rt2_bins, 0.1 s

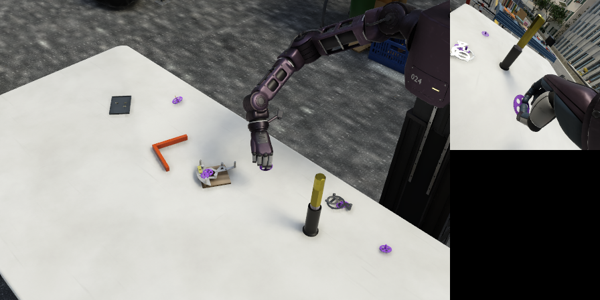R 447 -253 99, 5 13 -99, 44 89 13, 0, tips 15 32 90, 16 46 92, 6 36 59, -9 34 52, -18 34 48. Base. Camera 1210 578 1164, -44 -60 -66, -81 59 1

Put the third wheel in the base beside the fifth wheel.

0 128 127 129 129 127 129 255 128 128 128 128 128 128 128 128 128 128 128 128 128 128 128 128 128 128
